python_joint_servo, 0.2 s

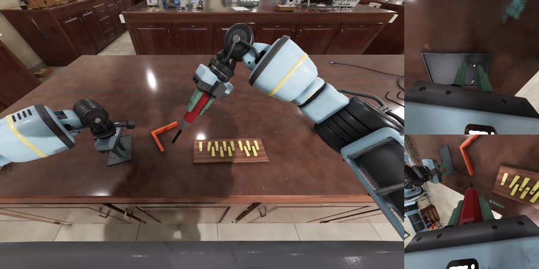R joints 110 15 -65 73 -76 88 36, 552 20 222, -22 55 -81, 30 -75 -59, 33. L joints 100 56 -81 97 -102 84 -43, 518 332 25, 0 0 -100, -100 -10 0, 23. Torso joints 371. Base. Head 0 50. Camera 204 0 508, 64 0 -77, 0 -100 0
right.servo_j([1.920, 0.260, -1.127, 1.268, -1.331, 1.539, 0.620])
right.gripper.move(0.033)
left.servo_j([1.739, 0.974, -1.420, 1.700, -1.784, 1.458, -0.752])
left.gripper.move(0.023)
torso.move(0.371)
base.move(0.000, 0.000, 0.000)
head.move(-0.002, 0.873)

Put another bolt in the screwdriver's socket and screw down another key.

right.servo_j([1.920, 0.261, -1.125, 1.269, -1.329, 1.539, 0.620])
right.gripper.move(0.000)
left.servo_j([1.749, 0.972, -1.423, 1.700, -1.778, 1.463, -0.943])
left.gripper.move(0.020)
